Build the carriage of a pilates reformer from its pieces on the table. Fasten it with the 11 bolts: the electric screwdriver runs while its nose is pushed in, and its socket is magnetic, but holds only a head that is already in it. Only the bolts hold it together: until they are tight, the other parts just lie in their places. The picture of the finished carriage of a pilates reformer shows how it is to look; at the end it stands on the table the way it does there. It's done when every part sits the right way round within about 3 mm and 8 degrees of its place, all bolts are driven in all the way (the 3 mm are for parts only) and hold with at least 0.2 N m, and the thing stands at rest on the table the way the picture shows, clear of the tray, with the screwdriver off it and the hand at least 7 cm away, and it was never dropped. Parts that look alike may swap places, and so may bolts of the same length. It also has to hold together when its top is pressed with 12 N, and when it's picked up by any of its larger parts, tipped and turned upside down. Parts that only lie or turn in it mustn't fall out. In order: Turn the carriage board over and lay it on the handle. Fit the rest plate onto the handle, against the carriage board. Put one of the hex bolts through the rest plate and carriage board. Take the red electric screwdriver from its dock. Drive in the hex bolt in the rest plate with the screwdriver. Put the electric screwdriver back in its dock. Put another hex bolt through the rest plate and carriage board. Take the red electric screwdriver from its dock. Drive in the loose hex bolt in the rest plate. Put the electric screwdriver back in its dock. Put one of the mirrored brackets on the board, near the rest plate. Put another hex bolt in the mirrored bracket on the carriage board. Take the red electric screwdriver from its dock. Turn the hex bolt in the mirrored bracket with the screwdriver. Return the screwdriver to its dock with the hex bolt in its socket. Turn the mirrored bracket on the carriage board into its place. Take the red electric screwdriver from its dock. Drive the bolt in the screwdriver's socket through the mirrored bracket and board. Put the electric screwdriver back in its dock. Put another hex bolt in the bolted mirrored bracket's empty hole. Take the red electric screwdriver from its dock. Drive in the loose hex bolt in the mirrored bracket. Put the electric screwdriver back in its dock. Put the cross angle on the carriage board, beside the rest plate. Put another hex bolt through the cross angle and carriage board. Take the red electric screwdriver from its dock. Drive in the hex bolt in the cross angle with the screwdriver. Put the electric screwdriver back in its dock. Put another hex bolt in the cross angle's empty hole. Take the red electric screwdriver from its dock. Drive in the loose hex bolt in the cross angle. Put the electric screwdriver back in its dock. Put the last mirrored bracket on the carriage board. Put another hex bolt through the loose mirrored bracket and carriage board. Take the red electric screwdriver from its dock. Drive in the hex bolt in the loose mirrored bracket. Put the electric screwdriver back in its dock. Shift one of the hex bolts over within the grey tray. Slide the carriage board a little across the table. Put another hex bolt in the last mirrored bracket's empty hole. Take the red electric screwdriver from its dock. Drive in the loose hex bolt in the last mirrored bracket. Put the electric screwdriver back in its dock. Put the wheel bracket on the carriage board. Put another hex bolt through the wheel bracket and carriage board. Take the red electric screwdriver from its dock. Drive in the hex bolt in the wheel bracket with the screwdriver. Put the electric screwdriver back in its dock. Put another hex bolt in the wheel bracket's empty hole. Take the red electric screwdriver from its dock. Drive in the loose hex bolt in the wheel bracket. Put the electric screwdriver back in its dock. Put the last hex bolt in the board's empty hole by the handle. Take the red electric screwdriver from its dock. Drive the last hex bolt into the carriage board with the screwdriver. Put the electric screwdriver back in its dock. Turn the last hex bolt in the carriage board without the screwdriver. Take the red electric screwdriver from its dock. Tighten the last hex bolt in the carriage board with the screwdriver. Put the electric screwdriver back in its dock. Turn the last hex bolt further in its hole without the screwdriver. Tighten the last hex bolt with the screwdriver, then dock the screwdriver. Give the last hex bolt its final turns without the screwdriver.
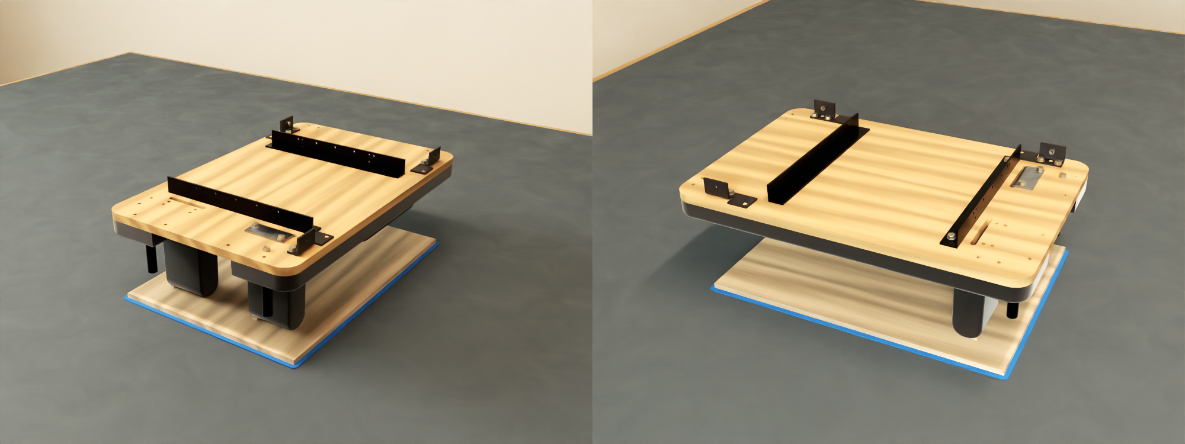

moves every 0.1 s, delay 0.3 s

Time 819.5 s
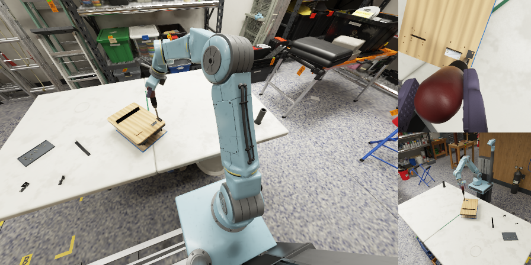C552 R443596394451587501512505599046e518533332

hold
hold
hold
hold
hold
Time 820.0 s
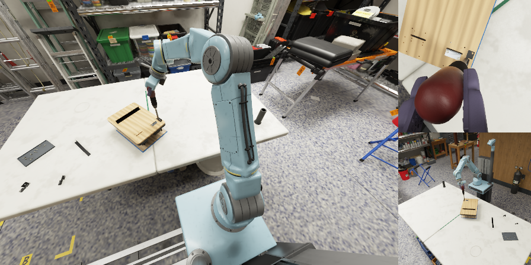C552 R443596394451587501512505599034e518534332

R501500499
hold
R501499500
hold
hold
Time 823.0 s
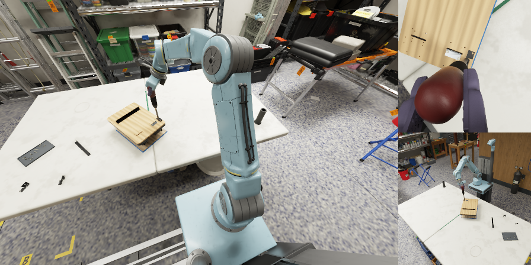C552 R443596394450587501512506599034e518534332

R502499502499500500500
R503499502499500501500
hold
R502500502499500501500
R502500502
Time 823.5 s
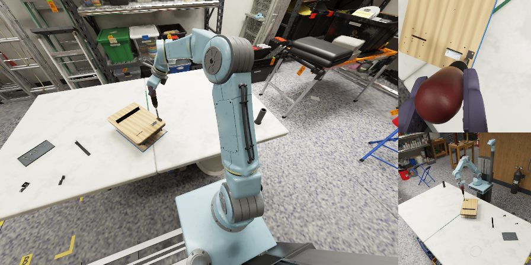C552 R444596395449586499512508599034e519534333

R502500502
hold
hold
hold
hold
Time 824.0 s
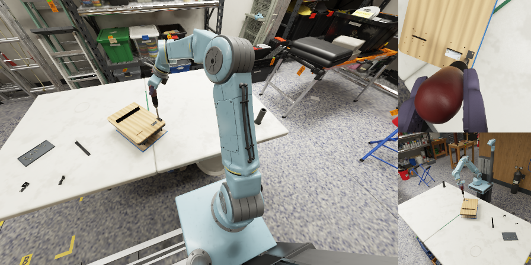C552 R445596396448585498512509599034e520535334

hold
hold
hold
hold
hold
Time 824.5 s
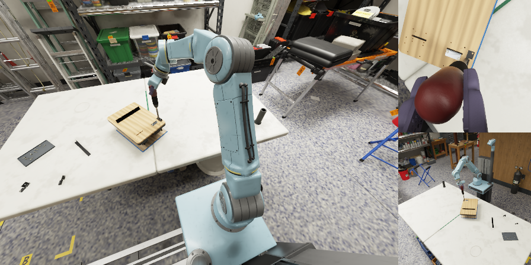C552 R445596396448585498512509599034e520535334

hold
hold
hold
hold
hold
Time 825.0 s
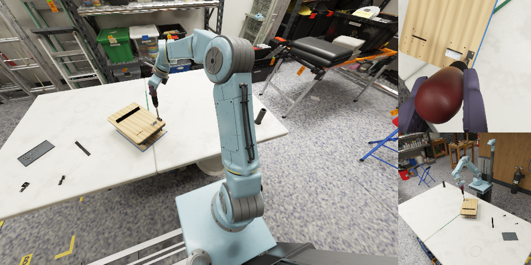C552 R445596396448585498512509599034e520535334

hold
hold
hold
hold
hold
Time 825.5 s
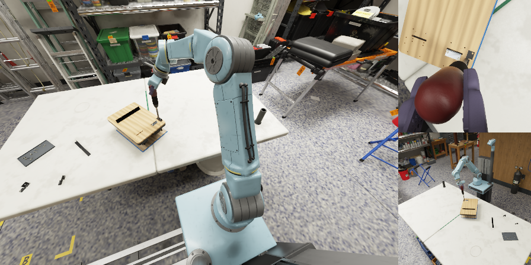C552 R445596396448585498512509599034e520535334

hold
hold
hold
hold
hold
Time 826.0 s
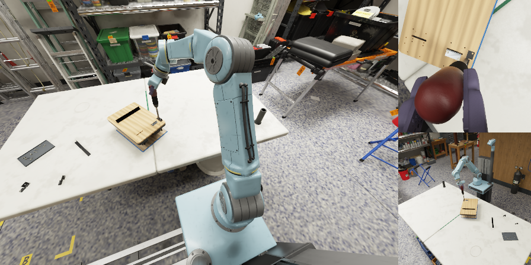C552 R445596396448585498512509599034e520535334

hold
hold
hold
hold
hold
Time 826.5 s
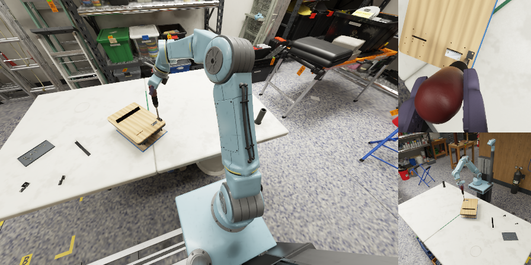C552 R445596396448585498512509599034e520535334

hold
hold
hold
hold
hold
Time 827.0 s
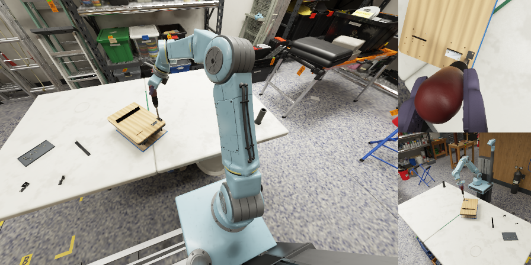C552 R445596396448585498512509599034e520535334

hold
hold
hold
hold
hold
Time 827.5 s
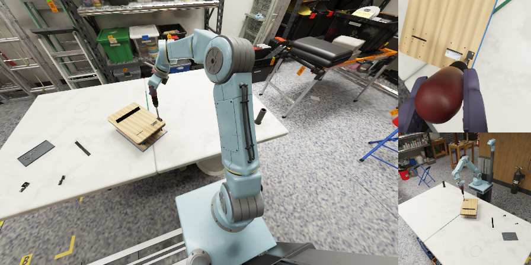C552 R445596396448585498512509599034e520535334

hold
R501500500
hold
hold
hold
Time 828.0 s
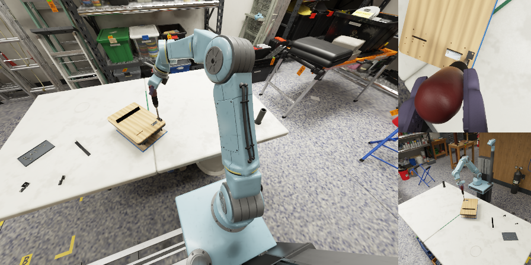C552 R445596396448585498512509599034e520535334

hold
hold
hold
hold
hold
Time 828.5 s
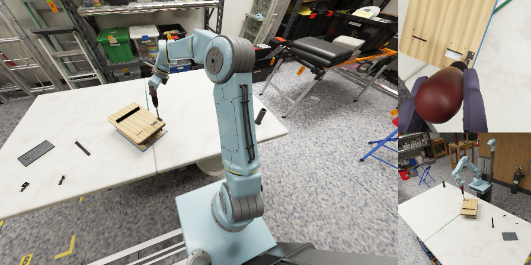C552 R445596396448585498512509599034e520535334

hold
hold
hold
hold
hold
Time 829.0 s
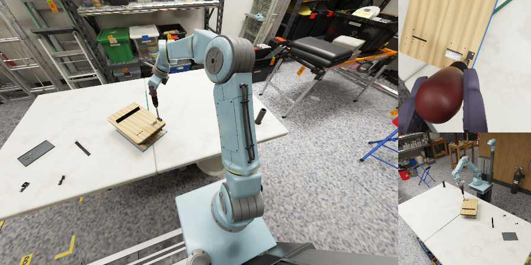C552 R445596396448585498512509599034e520535334

hold
hold
hold
hold
hold
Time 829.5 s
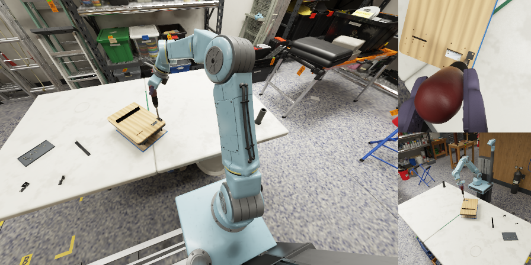C552 R445596396448585499512509599034e520535334

hold
hold
hold
hold
hold
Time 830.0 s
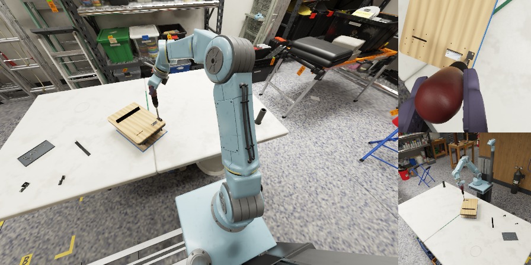C552 R445596396448585499512509599034e520535334

hold
hold
hold
hold
hold
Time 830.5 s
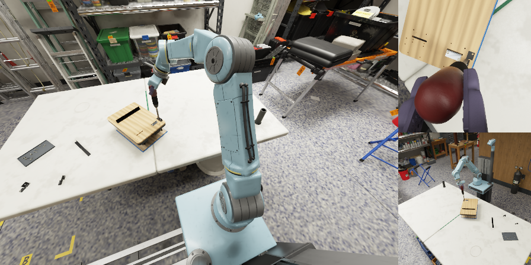C552 R445596396447585498512509599034e520535334

hold
hold
hold
hold
hold
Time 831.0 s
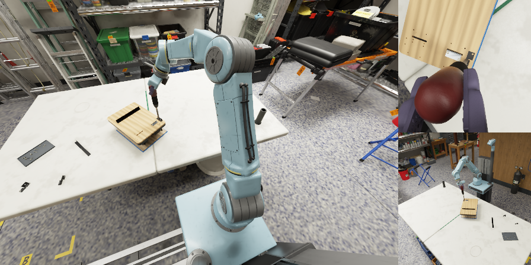C552 R445596396447585498512509599034e520535334

hold
hold
hold
hold
hold
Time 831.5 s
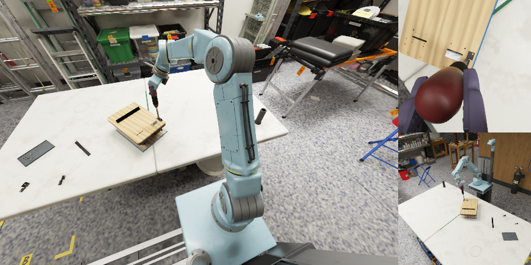C552 R445596396447585499512509599034e520535334

hold
hold
hold
hold
hold
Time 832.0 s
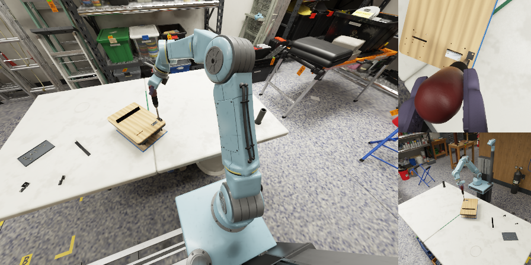C552 R445596396447585499512509599034e520535334

R500500499500500498500
R500500497501500498500
R500500496502499497500
R499500496502499497500
R499500497502500497500
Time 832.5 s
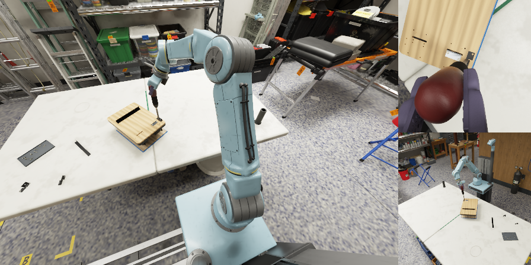C552 R444596395448585499512509599034e520535334

R499501498
R500503499
R500505499
R500506499
R500506499
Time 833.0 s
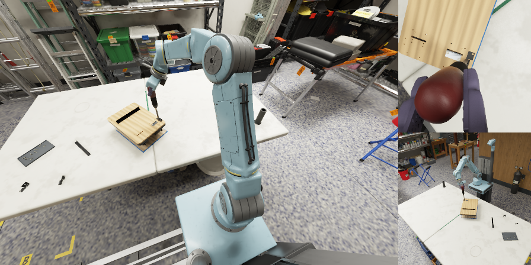C552 R443596394449586501512506599034e519533332

R500508500500500498500
R499507499
R498507498501501497500
R497507497502500496500
R497507497503499496500
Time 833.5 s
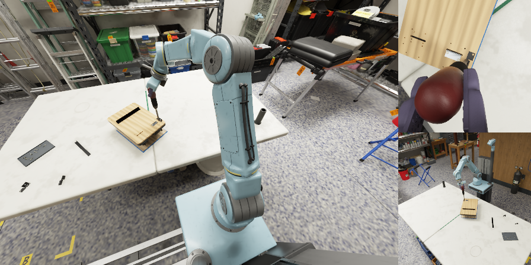C552 R443597394449586501512505599034e519534332

R497507497
R498508496503500496500
R497508495504500495500
R497508495
R496508496503499495500
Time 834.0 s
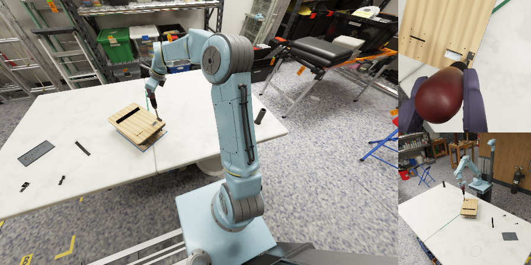C552 R442597393451587503512503599034e518533331

R495508495504500495500
R495508496
R496508497
hold
hold
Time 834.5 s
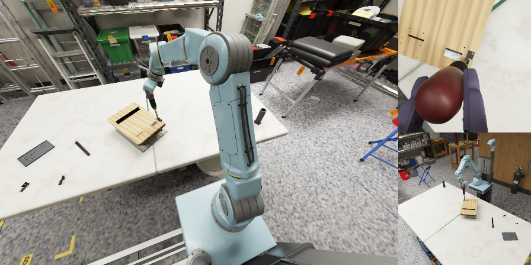C552 R441597391454588507513499599034e516532328

hold
hold
hold
hold
hold
